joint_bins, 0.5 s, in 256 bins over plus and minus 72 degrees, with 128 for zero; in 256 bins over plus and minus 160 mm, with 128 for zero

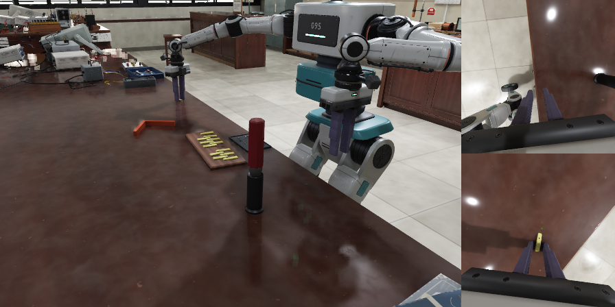R joints 85 72 -111 44 -73 72 37, 399 -691 14, -1 0 -100, -92 -38 1, 27. L joints 62 81 -60 121 -92 94 -51, 359 369 120, 0 0 -100, 100 0 0, 27. Torso joints 315. Base. Camera 1022 988 489, -44 -80 -40, -88 48 0

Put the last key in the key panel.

127 127 128 127 128 128 128 0 128 128 128 128 128 128 128 54 128 128 128 128
